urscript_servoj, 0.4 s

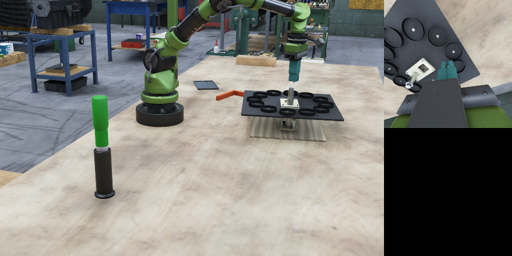R joints 20 45 64 85 -67 90 -142, 440 163 153, 0 0 -100, 29 96 0, 5. Camera 563 -1418 504, -28 90 -33, 95 30 1
servoj([0.3473, 0.7804, 1.1241, 1.4902, -1.1731, 1.5667, -2.4727])
rq_move(243)

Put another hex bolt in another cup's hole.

servoj([0.6802, 0.6166, 1.2645, 1.8395, -1.0327, 1.3895, -2.1340])
rq_move(255)
